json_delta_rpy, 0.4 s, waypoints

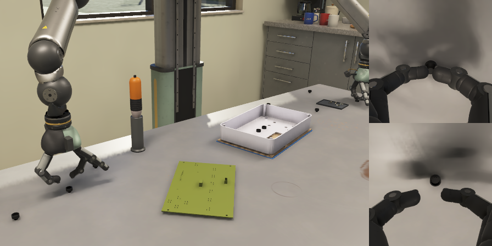R 323 -693 39, 0 0 -100, -4 100 0, 24, tips 0 -22 129, 23 99 133, 0 20 130, -23 102 129. L 370 655 9, -2 -7 -100, -88 48 -1, 4, tips 0 11 130, 23 -102 129, 0 -10 131, -23 -102 129. Base. Camera 1172 -986 514, -73 58 -35, 62 78 1

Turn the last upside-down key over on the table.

{"right": {"position": {"x": -0.2, "y": 0.4, "z": 0.3}, "thumb": {"thumb_x": 0.0, "thumb_y": -0.4, "thumb_z": 0.1}, "index": {"index_x": 0.0, "index_y": 4.2, "index_z": -4.1}, "middle": {"middle_x": 0.0, "middle_y": 0.1, "middle_z": -0.1}, "ring": {"ring_x": 0.0, "ring_y": 0.1, "ring_z": -0.1}}, "left": {"position": {"x": -0.6, "y": 0.0, "z": 4.9}, "rotation": {"roll": 10.5, "pitch": -7.4, "yaw": 0.0}, "grip": 0.00, "thumb": {"thumb_x": 0.0, "thumb_y": -2.1, "thumb_z": -2.1}, "index": {"index_x": 0.0, "index_y": 9.0, "index_z": 7.1}, "middle": {"middle_x": 0.0, "middle_y": 5.2, "middle_z": -2.4}, "ring": {"ring_x": 0.0, "ring_y": 10.1, "ring_z": 8.4}}, "base": {"forward": 0.1, "left": 0.0, "turn_left": 0.0}}
